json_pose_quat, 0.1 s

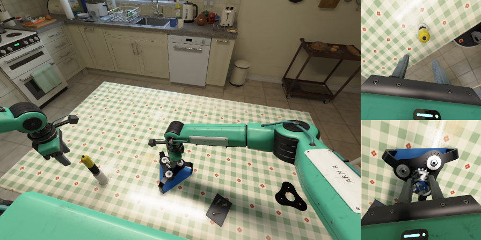R 485 152 126, -5 10 -99, 88 47 0, 35. L 329 517 276, -1 0 -100, -73 -69 1, 52. Head 14 46. Camera 133 23 799, 67 17 -72, 24 -97 0
{"right": {"position": [0.485, 0.152, 0.126], "rotation": [0.048, -0.516, -0.855, -0.027], "gripper": 0.035}, "left": {"position": [0.329, 0.517, 0.276], "rotation": [0.003, 0.918, -0.396, -0.003], "gripper": 0.052}, "head": [0.245, 0.803]}

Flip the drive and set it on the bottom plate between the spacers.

{"right": {"position": [0.483, 0.153, 0.124], "rotation": [0.048, -0.524, -0.850, -0.027], "gripper": 0.000}}
